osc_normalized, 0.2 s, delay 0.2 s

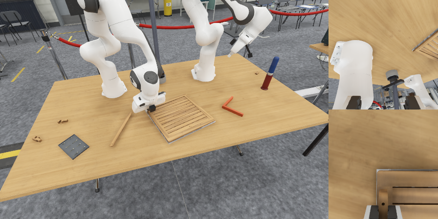R 374 -148 807, -32 -9 -94, -27 96 0, 10. L 231 435 1010, -22 -49 -84, 73 -65 19, 55. Camera 1155 -205 1467, -74 14 -65, 23 97 -5

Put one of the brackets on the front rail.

[0.000, -0.001, 0.000, 0.000, 0.000, 0.000, 1.00, -0.100, 0.247, -0.055, 0.068, -0.001, -0.063, -0.38]
